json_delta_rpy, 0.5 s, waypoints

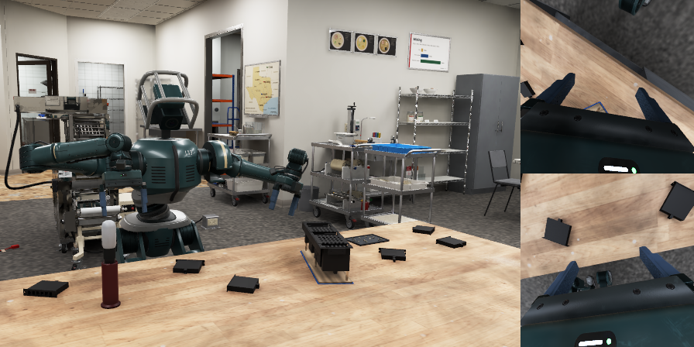R 444 -269 183, 26 0 -97, 0 -100 0, 110. L 408 324 124, 5 -34 -94, -27 90 -34, 110. Base. Camera 1855 -603 502, -86 49 -14, 49 87 2

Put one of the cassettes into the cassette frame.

{"right": {"position": {"x": -0.2, "y": 0.1, "z": -0.4}}, "left": {"position": {"x": 56.2, "y": -195.9, "z": -24.0}, "rotation": {"roll": 5.8, "pitch": -10.2, "yaw": -18.3}}}
